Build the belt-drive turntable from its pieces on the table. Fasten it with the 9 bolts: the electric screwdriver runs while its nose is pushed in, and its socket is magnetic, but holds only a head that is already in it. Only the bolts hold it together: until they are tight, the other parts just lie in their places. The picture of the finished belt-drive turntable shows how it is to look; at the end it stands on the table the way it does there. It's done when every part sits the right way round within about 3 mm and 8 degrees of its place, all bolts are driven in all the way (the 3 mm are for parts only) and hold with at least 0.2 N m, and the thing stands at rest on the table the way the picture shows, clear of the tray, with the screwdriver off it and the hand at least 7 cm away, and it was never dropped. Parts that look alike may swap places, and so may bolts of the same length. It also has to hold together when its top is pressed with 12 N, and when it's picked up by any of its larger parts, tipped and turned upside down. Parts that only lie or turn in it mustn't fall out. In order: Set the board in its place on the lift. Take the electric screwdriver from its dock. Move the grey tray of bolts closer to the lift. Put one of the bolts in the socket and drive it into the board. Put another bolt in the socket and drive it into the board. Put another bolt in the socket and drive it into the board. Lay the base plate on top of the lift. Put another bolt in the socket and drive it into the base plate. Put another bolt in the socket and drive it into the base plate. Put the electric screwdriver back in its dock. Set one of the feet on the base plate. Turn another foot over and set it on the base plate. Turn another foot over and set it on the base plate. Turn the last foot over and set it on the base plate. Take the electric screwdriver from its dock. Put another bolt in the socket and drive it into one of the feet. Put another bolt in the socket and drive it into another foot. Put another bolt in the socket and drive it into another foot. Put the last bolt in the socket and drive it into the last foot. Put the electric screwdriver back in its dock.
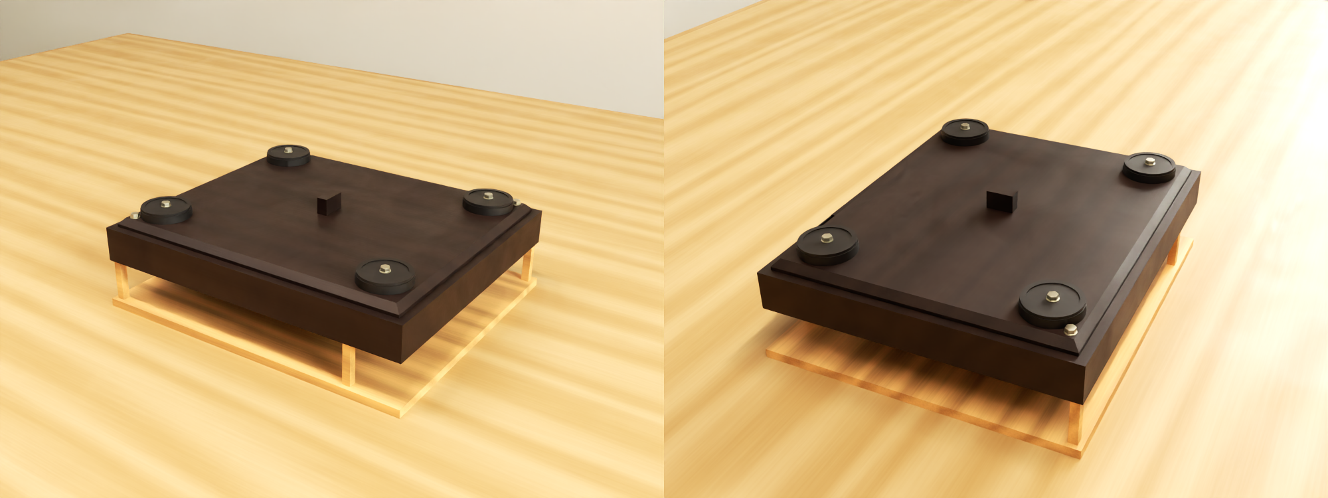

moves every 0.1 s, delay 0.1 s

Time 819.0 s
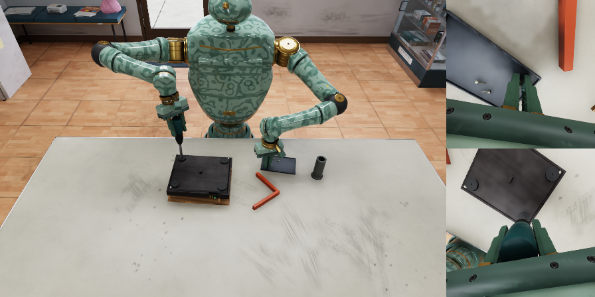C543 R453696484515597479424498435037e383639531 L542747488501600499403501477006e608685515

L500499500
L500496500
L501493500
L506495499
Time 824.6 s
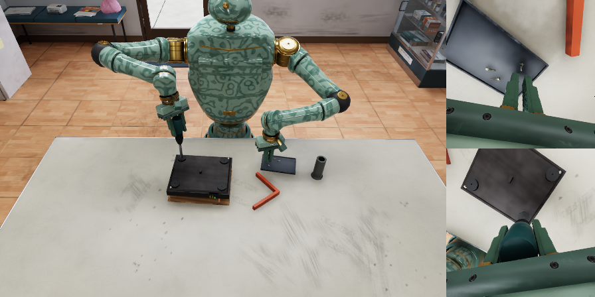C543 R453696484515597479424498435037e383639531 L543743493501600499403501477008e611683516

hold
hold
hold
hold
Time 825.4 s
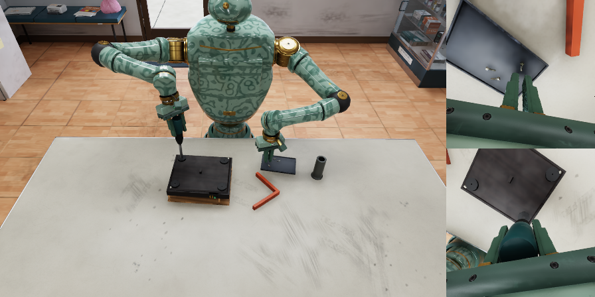C543 R453696484515597479424498435037e383639531 L543743493501600499403501477008e611683516

hold
hold
hold
hold
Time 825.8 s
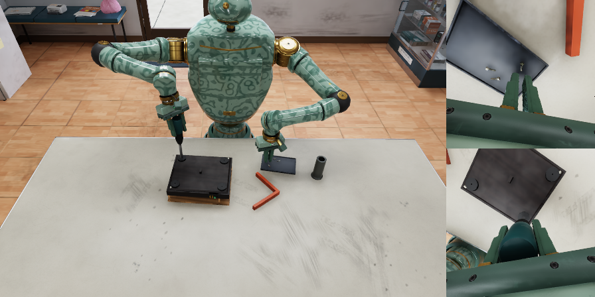C543 R453696484515597479424498435037e383639531 L543743493501600499403501477008e611683516

hold
hold
hold
hold
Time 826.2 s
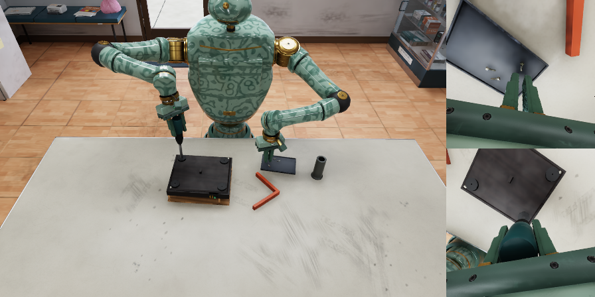C543 R453696484515597479424498435037e383639531 L543743493501600499403501477008e611683516

hold
hold
hold
hold
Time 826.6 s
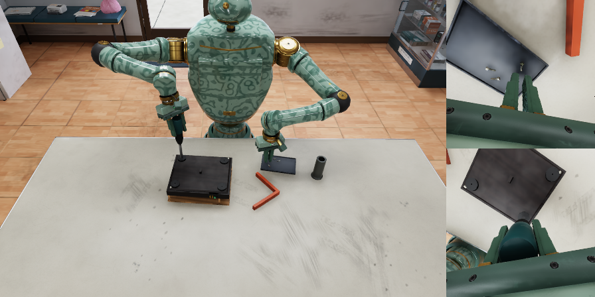C543 R453696484515597479424498435037e383639531 L543743493501600499403501477008e611683516

L500500500500499500500
L500501499500498500500
L500502498500496500500
L500503497500495500500
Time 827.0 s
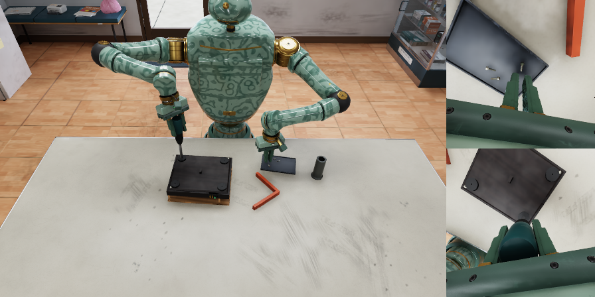C543 R453696484515597479424498435037e383639531 L543743493501600499403501476008e611683517

L501503497500494500500
L501503497500494500500
L501504497500496500500
L500505498500498500500
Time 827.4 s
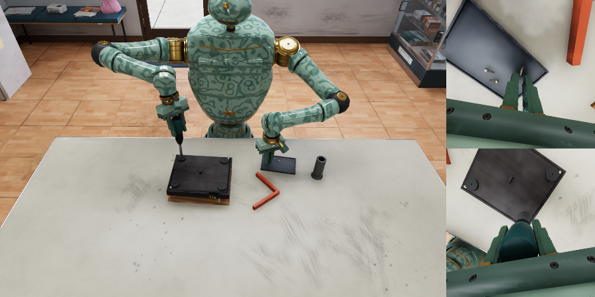C543 R453696484515597479424498435037e383639531 L544745492501600499405501467008e611684517

L500505499
L500505500
L500504500
L500503500
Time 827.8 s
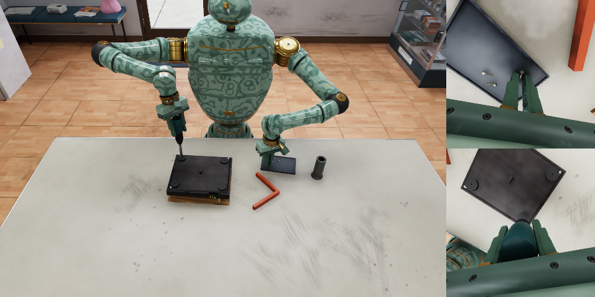C543 R453696484515597479424498435037e383639531 L544747491501600499406501466008e611685517

L500503500
L500500500
hold
hold
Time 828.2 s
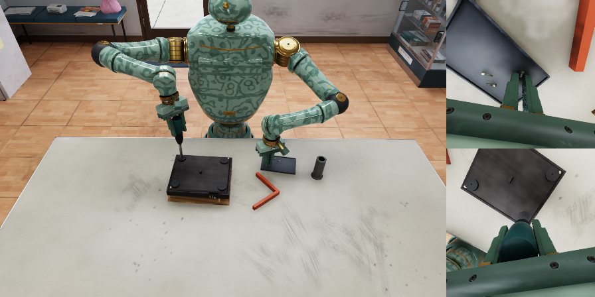C543 R453696484515597479424498435037e383639531 L544747491501600499406501466008e611686517

hold
hold
hold
hold
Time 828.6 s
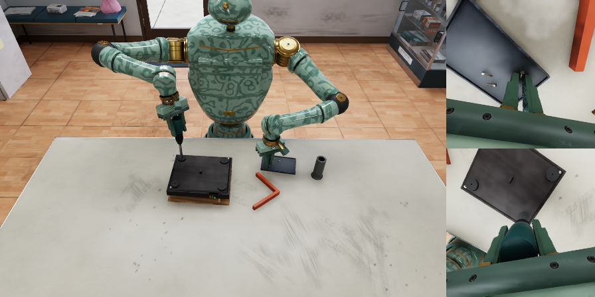C543 R453696484515597479424498435037e383639531 L544747491501600499406501466008e611686517

hold
hold
hold
hold
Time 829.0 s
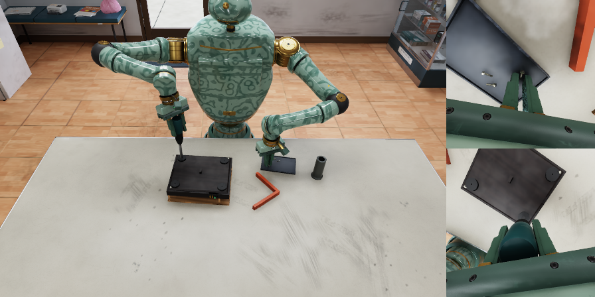C543 R453696484515597479424498435037e383639531 L544747491501600499406501466008e611686517

hold
hold
hold
hold
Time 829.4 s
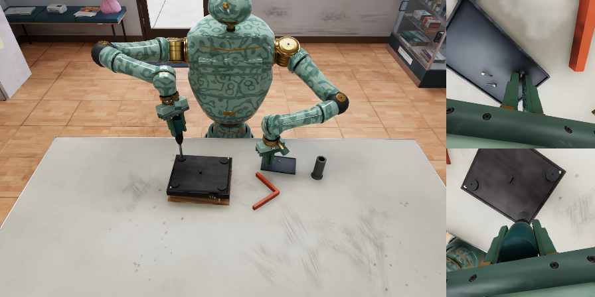C543 R453696484515597479424498435037e383639531 L544747491501600499406501466008e611686517

hold
hold
hold
L500500499500500500492
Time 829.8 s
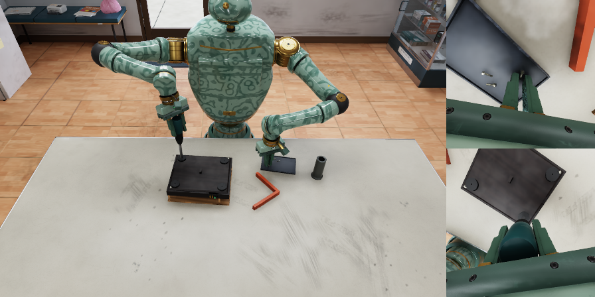C543 R453696484515597479424498435037e383639531 L544747491501600499406501466008e611686517

hold
L500500500
hold
hold
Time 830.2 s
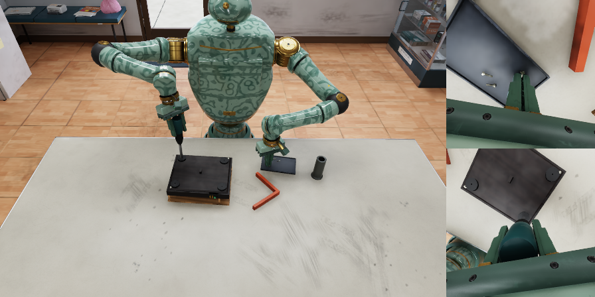C543 R453696484515597479424498435037e383639531 L544747491501600499406501466002e611686517

hold
hold
hold
hold
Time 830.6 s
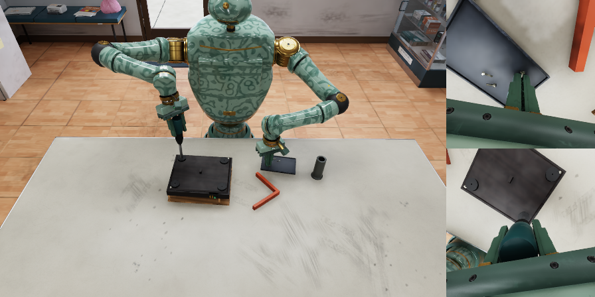C543 R453696484515597479424498435037e383639531 L544747491501600499406501466002e611686517

hold
hold
hold
hold
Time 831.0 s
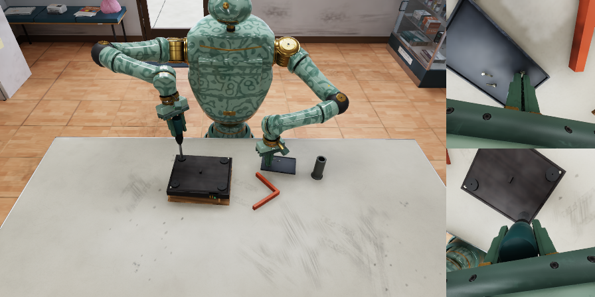C543 R453696484515597479424498435037e383639531 L544747491501600499406501466002e611686517

hold
hold
hold
hold
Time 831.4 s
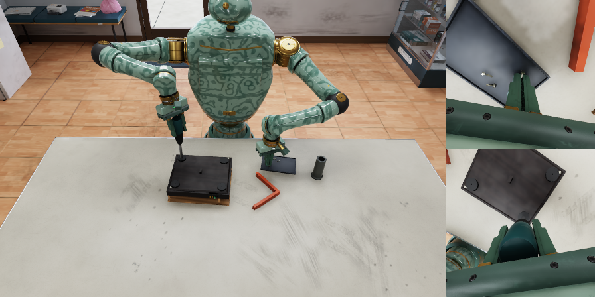C543 R453696484515597479424498435037e383639531 L544747491501600499406501466002e611686517

hold
hold
hold
hold
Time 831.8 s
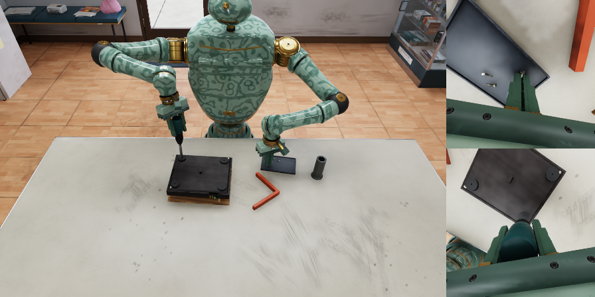C543 R453696484515597479424498435037e383639531 L544747491501600499406501466002e611686517

hold
hold
hold
hold
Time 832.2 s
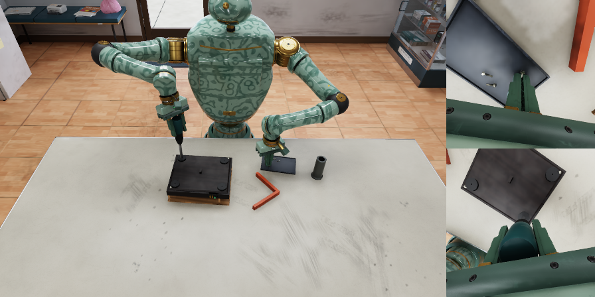C543 R453696484515597479424498435037e383639531 L544747491501600499406501466002e611686517

hold
hold
hold
hold
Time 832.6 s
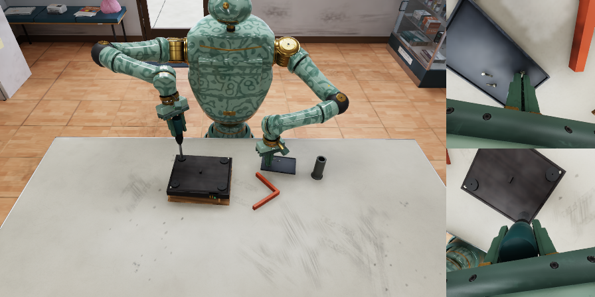C543 R453696484515597479424498435037e383639531 L544747491501600499406501466002e611686517

hold
L500497500
L500492500
L498484500501502500500
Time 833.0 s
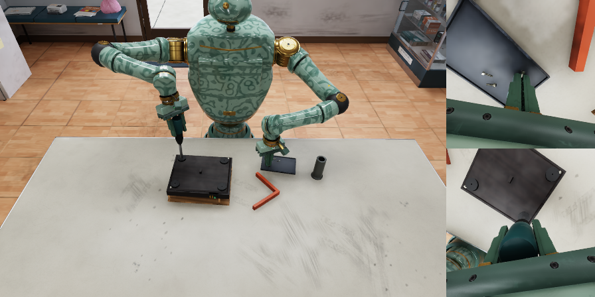C543 R453696484515597479424498435037e383639531 L544747491501600499406501466002e611685517

L492474499501505502500
L482472498501513504500
L469479498501523507500
L459486497500530510500
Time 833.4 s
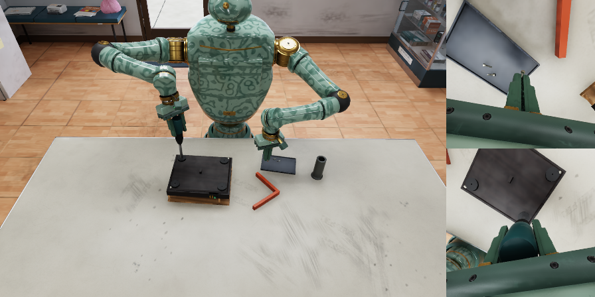C543 R453696484515597479424498435037e383639531 L540737491498600500403498475002e610681514

L456490497498532512500
L456491496497532512500
L456491496496532512500
L457491496495531513500
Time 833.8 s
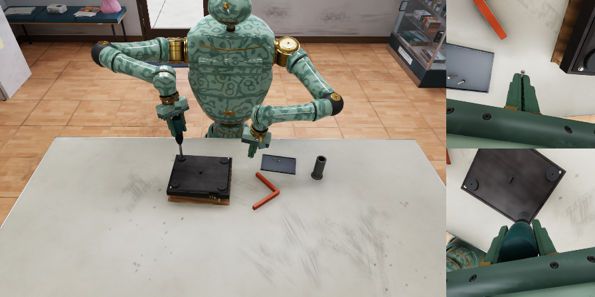C543 R453696484515597479424498435037e383639531 L522732490483599503404483522002e600681508

L458491495493531513500
R500504500 L458491495492531513500
L458491496491530514500
R500505500 L457491497489530514500
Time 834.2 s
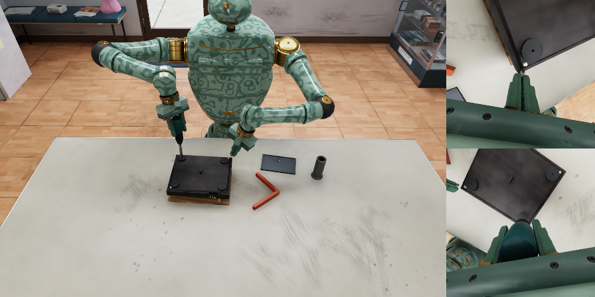C543 R453696484515597479424498435037e383639531 L503728488468594506429472565002e590681503

L457490498488529514500
L456490497487529514500
L456491497486528514500
L456492498485527514500
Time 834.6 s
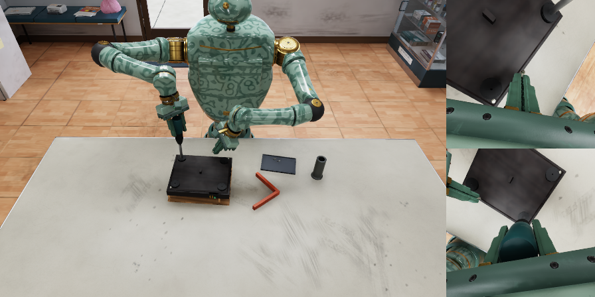C543 R453696484515597479424498435037e383639531 L484724487452587509471475592002e580682501

L458493497485525514500
L465496497486521513500
L476503498490514509500
L487510499494508505500
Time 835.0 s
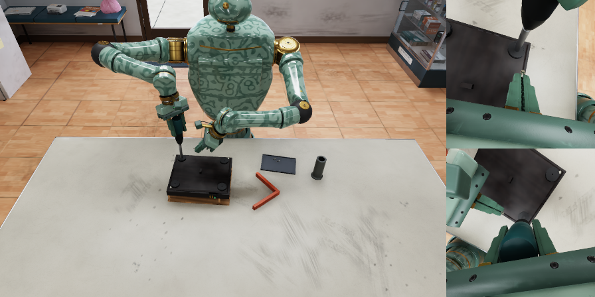C543 R453696484516597480424499435037e383639531 L467721486439579511511494599002e569684500

L494513500497504503500
L497513500
L499512500
L500512500
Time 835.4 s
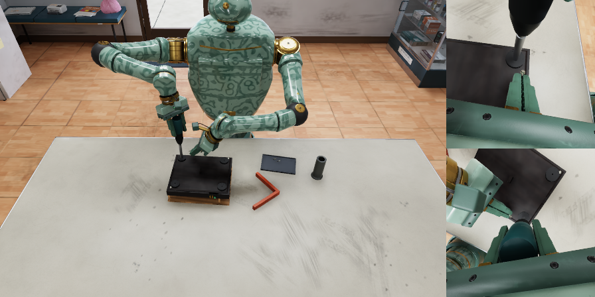C543 R453696484515597480424498435037e383639531 L463726486436576512519500598002e566687501

L500510500
L499507500
hold
hold
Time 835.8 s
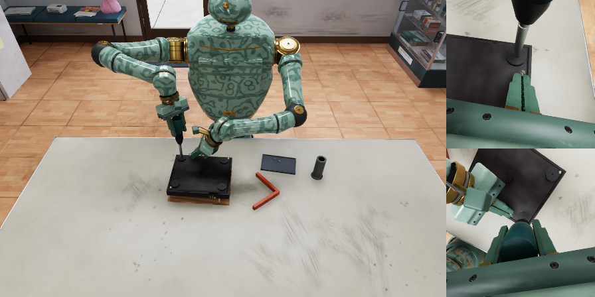C543 R453696484515597479424498435037e383639531 L463729486436576512519501598002e566689502

R500504500
hold
R500505500
hold
